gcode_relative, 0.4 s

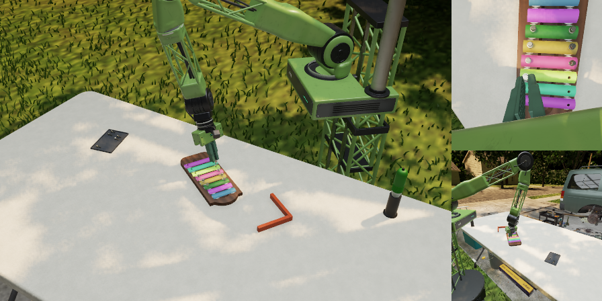R 529 173 44, -19 30 -93, 82 57 2, 8. Base. Camera 732 1566 1123, -14 -80 -59, -99 17 1

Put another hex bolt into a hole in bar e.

G91 G1 X0.2 Y-1.5 Z-6.9 A0.0 B0.0 C0.5 S0.0
